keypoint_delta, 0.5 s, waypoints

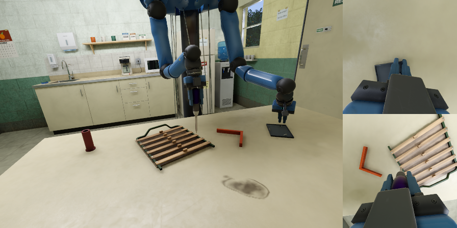R 101 215 746, 2 98 -18, -99 0 -16, 39. L 580 374 828, 27 91 33, 78 -1 -62, 10. Base. Camera 412, -3 33 94, 100 8 0

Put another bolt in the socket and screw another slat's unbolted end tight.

R500509503490499498509499501 L498519496498500503497500502 B500500500
